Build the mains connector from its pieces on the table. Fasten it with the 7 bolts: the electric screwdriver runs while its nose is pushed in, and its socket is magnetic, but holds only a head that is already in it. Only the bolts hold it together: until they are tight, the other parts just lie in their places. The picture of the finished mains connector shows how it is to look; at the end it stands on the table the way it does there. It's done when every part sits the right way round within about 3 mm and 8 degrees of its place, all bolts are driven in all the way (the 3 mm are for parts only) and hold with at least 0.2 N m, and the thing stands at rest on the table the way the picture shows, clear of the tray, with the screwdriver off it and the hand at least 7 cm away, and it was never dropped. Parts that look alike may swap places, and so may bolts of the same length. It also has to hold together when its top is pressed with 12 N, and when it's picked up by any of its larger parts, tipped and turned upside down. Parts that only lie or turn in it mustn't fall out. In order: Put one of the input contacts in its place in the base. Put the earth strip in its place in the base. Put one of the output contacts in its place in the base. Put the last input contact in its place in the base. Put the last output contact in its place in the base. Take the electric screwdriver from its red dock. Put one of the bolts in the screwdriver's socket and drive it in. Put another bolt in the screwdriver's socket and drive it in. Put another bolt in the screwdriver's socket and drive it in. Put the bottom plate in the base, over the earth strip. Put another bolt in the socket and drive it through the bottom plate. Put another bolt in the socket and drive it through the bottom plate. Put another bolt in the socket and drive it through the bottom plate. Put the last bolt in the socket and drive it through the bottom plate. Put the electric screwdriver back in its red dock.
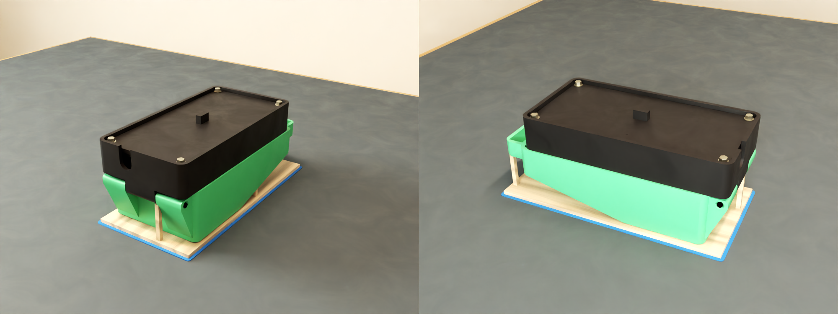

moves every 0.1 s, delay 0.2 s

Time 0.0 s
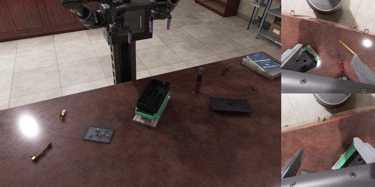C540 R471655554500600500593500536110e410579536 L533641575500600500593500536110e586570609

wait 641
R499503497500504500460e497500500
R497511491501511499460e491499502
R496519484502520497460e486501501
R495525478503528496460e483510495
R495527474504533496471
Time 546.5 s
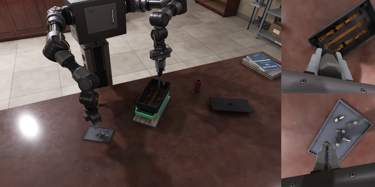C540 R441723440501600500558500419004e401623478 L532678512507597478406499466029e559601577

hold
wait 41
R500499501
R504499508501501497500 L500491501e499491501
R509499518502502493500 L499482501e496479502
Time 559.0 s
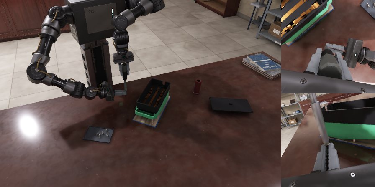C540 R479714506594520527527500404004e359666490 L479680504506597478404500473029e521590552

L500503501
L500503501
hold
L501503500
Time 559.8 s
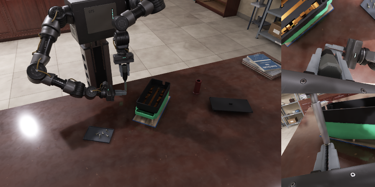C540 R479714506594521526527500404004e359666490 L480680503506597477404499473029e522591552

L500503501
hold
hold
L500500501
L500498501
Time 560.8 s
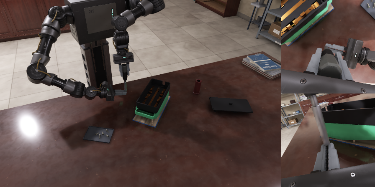C540 R479714506594519527527500404004e359666490 L480680504506597477404500473029e521590552

hold
hold
L500498500
L500497500
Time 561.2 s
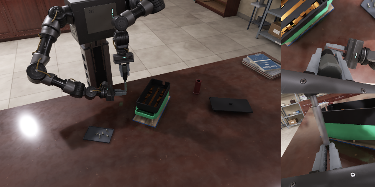C540 R479714506594519527527500404008e359666490 L480680504506597477404500473029e521591552

L500496500
L499495501
L500494501
L500492500
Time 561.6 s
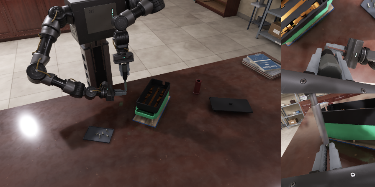C540 R479714506594519527527500404008e359666490 L479679504506597477404500473029e521590552

L501490500
L500490500e498491503
L500492500
L499495500
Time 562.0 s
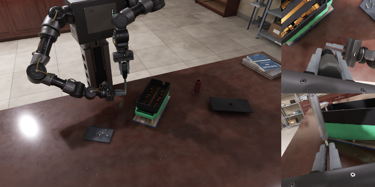C540 R479714506594519527527500404008e359666490 L480676504506597477404500473029e521588553

hold
hold
hold
hold
L500499501
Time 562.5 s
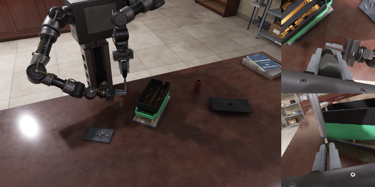C540 R479714506594519527527500404008e358667490 L479675504506597477404500473029e521587553

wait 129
R500500500500500500534
R494499497501500501500 L503497501499500500500
R486498492502500502500 L507494502
R480499480505502509500 L513492502498500499500
R481502470510504517500 L518492503497500499500
R483503463514507524500 L524494504497499499500
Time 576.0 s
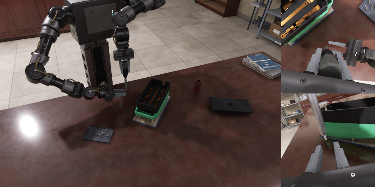C540 R476714503594521527527502404040e355663489 L481674504506597477404500473029e523585555

R485505463515509527500 L529496506497499500500
R486505464515511528500 L532493507
R487505466514512528500 L532488508499500499500
R487504468513514527500 L530483508500500499500
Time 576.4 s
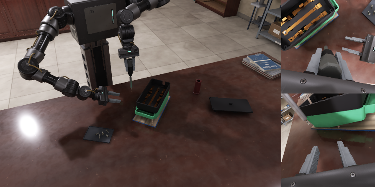C540 R469715489586546524512527405042e354652483 L491672505508596472404499472029e533584560

R487504469512516527500 L530481509
R487505470511517527500 L529481510501500500500e519486522
R488503470509518527500 L530482511502500500500
R488503469508520526500 L530485512502499500500
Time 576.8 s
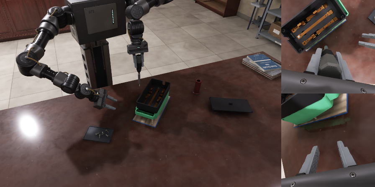C540 R464717476569570519480543412042e362642479 L503666509508596472404500472029e541580568

R487504468506521526500 L530492513502499501500
R487505469505521525500 L529499514
R488503467503522525500 L529504514502500501500
R487504466501523525500 L522512511
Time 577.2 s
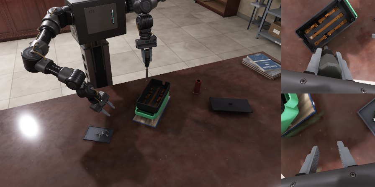C540 R458719464544589512443539428042e375634476 L515661513508596475404500471029e549578577

R485504464500524524500 L513520507502500500500
R484505464498522521500 L506524504
R485506465497519518500 L503521502501500500500
R489508473497513513500 L501517501
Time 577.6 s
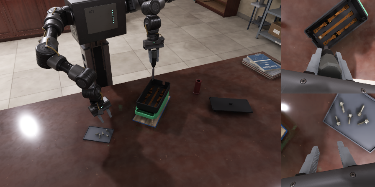C540 R453720450516599505414516452042e396630477 L523667518507597477404500471029e554583579

R495509484498507507500 L500515501e502507497
R499509493498503503500 L500510501
hold
hold
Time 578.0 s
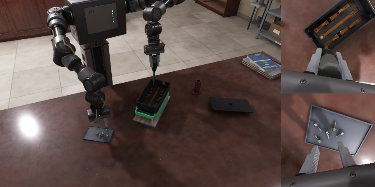C540 R449723440501600501406502467042e410632482 L524675518507597477404500471029e555587578

hold
hold
hold
hold
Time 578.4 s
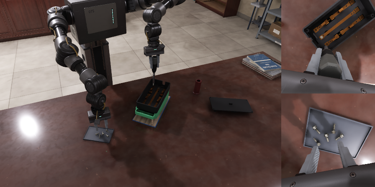C540 R449724440501600500405501467042e410632482 L524675518507597477404500471029e555587578

R499500500
hold
hold
hold
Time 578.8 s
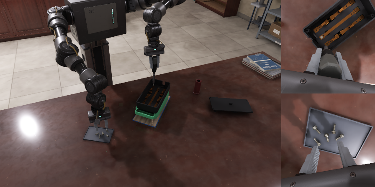C540 R449724440501600500406501467042e410632482 L524675518507597477404500471029e555587578

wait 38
L500499499
L500499497
L500499495
L500499494500500501500
L501500495
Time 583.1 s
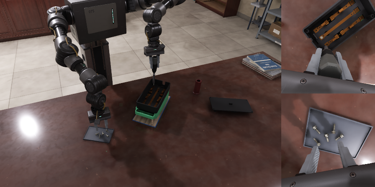C540 R449724440501600500406501467042e410633482 L524675517507597477404500471029e555587577

L501501497
L500501500
L499501500
L499502501
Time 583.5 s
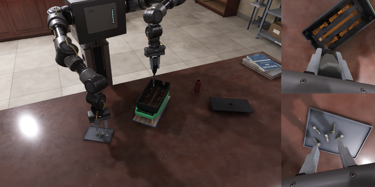C540 R449724440501600500406501467042e410633482 L524676515506597478404499471029e554588576

hold
L500501501
L500501500
L500502500
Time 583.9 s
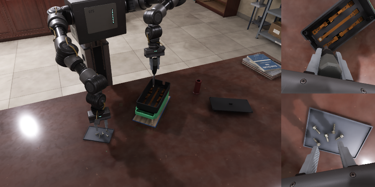C540 R449724440501600500406501467042e410633482 L524677515506597477404499471029e555588576

L499502501
L499502501
L499502501
L499502501
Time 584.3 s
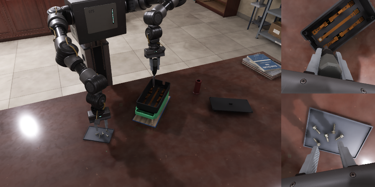C540 R449724440501600500406501467042e410633482 L524678515506597477404499471029e555589576

L499502501
L500502500
L500502500
L500502500
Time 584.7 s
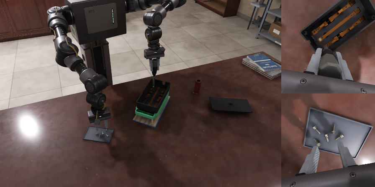C540 R449724440501600500406501467042e410633482 L524679515506597477404500471029e555590576

L500502501
L500499500
L500499500
hold
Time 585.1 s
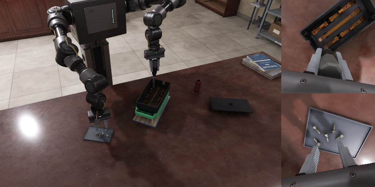C540 R449724440501600500406501467042e410633482 L524680515506597477404500471029e555590576

hold
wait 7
L499502501
L499506501
L499509501
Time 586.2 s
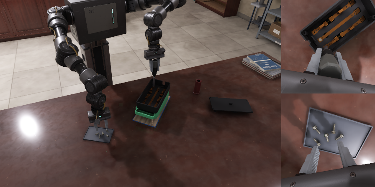C540 R449724440501600500406501467042e410632482 L524680515506597477404499471029e555590576

L500508500
L500506500
L500506500
hold
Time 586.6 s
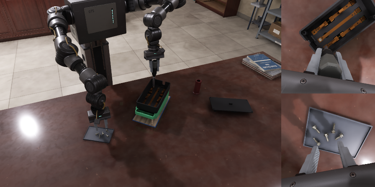C540 R449724440501600500406501467042e410633482 L524681515507597477404500471029e555591575

hold
hold
hold
hold
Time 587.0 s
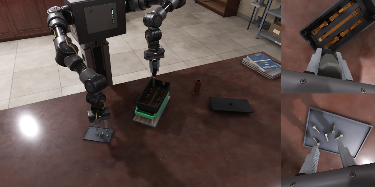C540 R449724440501600500406501467042e410633482 L524681515507597477404500471029e555591575

hold
hold
hold
L500506500
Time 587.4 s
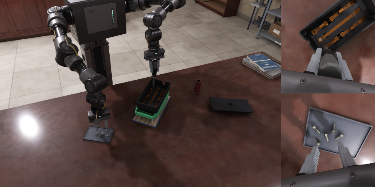C540 R449724440501600500406501467042e410633482 L524681515507597477404500471029e555591575

hold
hold
hold
hold
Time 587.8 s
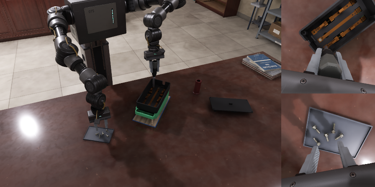C540 R449724440501600500406501467042e410633482 L524681515507597477404500471029e555592575

L500505501
L500506501
hold
hold
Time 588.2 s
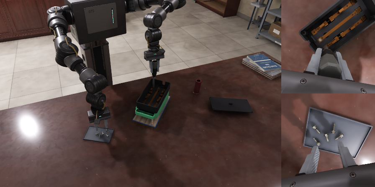C540 R449724440501600500406501467042e410633482 L524681515507597477404500471029e555592575

hold
hold
L500505500
L500506500
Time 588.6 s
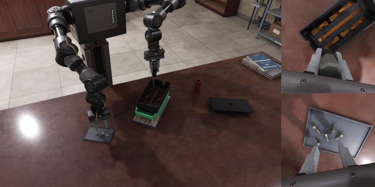C540 R449724440501600500406501467042e410633482 L524682515507597477404500471029e555592575

hold
hold
hold
hold
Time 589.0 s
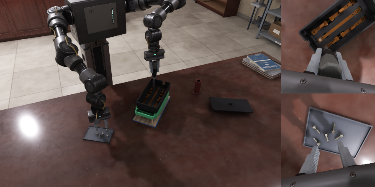C540 R449724440501600500406501467042e410633482 L524682515507597477404500471029e555592575

hold
hold
L500505500
hold
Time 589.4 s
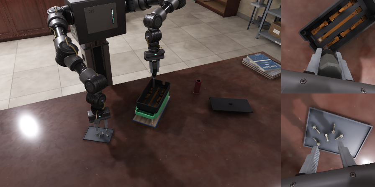C540 R449724440501600500406501467042e410633482 L524682515507597477404500471029e555592575

hold
L500505500
hold
hold
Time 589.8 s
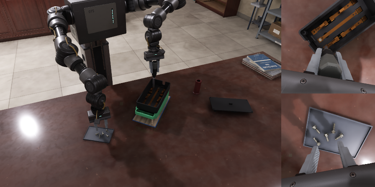C540 R449724440501600500406501467042e410633482 L524682515507597477404500471029e555592575

hold
hold
Le516565500
hold
hold
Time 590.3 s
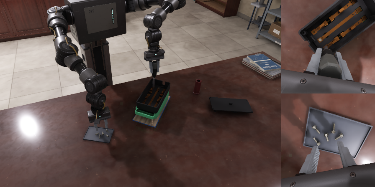C540 R449724440501600500406501467042e410632482 L523682515508597477404501472029e556597574

L502506501
L500504501
L499500501
L500495500e499490501
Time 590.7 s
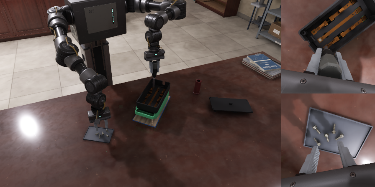C540 R449724440501600500406501467042e410632482 L524682515507597477404500471029e559608575

L500491500
L500488501e499483502
L499488502
hold
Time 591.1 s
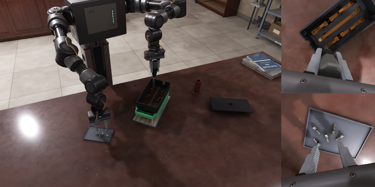C540 R449724440501600500406501467042e410632482 L524679515506597478404499471029e558604575

L499499501
hold
hold
hold
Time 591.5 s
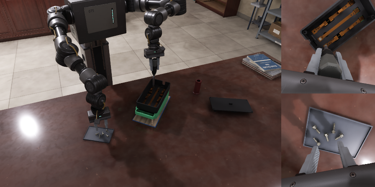C540 R449724440501600500406501467042e410632482 L524678515506597477404499471029e558602576

hold
hold
hold
hold
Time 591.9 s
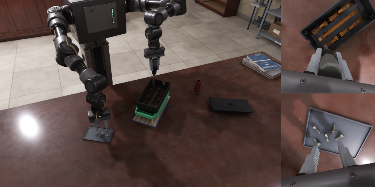C540 R449724440501600500406501467042e410632482 L524678515506597477404499471029e558602575

hold
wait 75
R500500500500500500467
R500502499
R500504498
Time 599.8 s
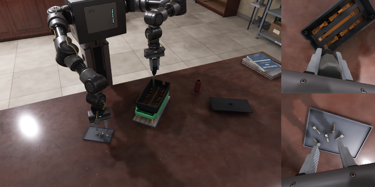C540 R449724440501600500406501467042e410632482 L524678515506597477404499471029e558602575

R500505498
R501505498
R501506498
R500506498500501500500
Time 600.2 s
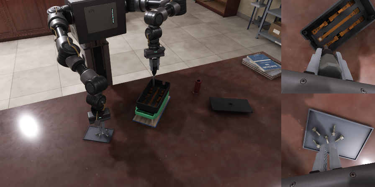C540 R449726439501600500406501467007e413634484 L524678515506597477404499471029e558602575

R500506499
R500505499
R500504499
R500502500
